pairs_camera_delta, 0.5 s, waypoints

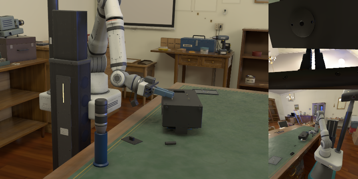R 143 20 1303, 90 29 -33, 39 -21 90, 6. Base. Camera 461, 3 -97 -24

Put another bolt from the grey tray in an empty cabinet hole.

position x=+0 y=+0 z=+2 grip=-6 | base forward=+0 left=+0 turn_left=+0.0
